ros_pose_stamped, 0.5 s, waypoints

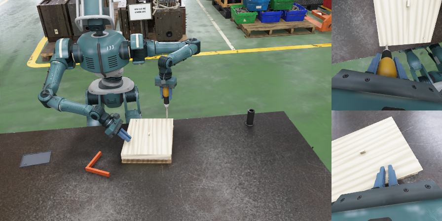R 496 136 82, 20 68 -70, 96 -28 0, 10. L 310 355 206, 1 -1 -100, -42 -91 1, 36. Base. Camera 1708 289 1035, -84 4 -55, 7 100 -4
right_pose: {position: {x: 0.4963, y: 0.1358, z: 0.0817}, orientation: {x: -0.738, y: -0.554, z: -0.308, w: 0.230}}
right_gripper: {position: 0.0095}
left_pose: {position: {x: 0.3101, y: 0.3546, z: 0.2062}, orientation: {x: 0.977, y: -0.213, z: 0.005, w: 0.005}}
left_gripper: {position: 0.0358}
base: {forward: 0.0000, left: 0.0000, turn_left: 0.000}

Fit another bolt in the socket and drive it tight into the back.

right_pose: {position: {x: 0.4972, y: 0.1352, z: 0.0811}, orientation: {x: -0.738, y: -0.555, z: -0.308, w: 0.230}}
right_gripper: {position: 0.0098}
left_pose: {position: {x: 0.3080, y: 0.3527, z: 0.2062}, orientation: {x: 0.977, y: -0.213, z: 0.009, w: 0.008}}
left_gripper: {position: 0.0002}
base: {forward: 0.0001, left: -0.0001, turn_left: 0.000}
